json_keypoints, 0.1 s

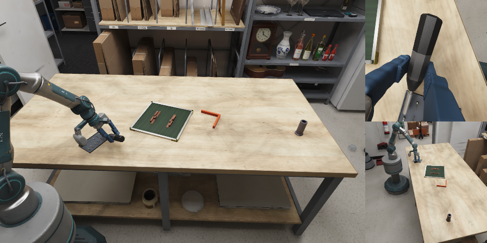R 414 -306 59, -2 -45 -89, -83 50 -23, 33. Base. Camera -473 -708 926, 77 2 -63, 3 -100 1
{"arm": {"points": [416.9, -252.2, 165.9, 436.2, -319.6, 65.0, 392.3, -293.2, 52.8]}, "base": [0.0, 0.0, 0.000]}

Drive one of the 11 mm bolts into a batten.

{"arm": {"points": [418.7, -248.7, 165.4, 424.8, -308.3, 60.9, 407.6, -298.0, 56.1]}}
